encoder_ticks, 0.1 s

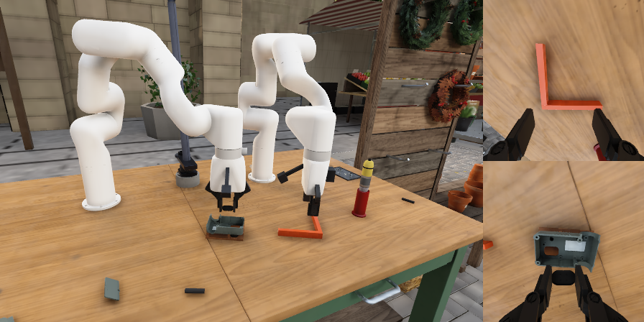R joints 55 14 -7 123 2 43 70, 390 32 95, 0 0 -100, -41 -91 0, 33. L joints 47 5 -39 137 5 39 -114, 481 269 92, 0 0 -100, -88 47 0, 80. Camera 1054 -230 480, -86 39 -33, 41 91 3
2671,2213,1966,3443,2074,2538,2848,33,2584,2109,1606,3605,2110,2493,752,80

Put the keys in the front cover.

2682,2231,1969,3421,2082,2540,2897,25,2583,2109,1607,3605,2110,2494,752,80
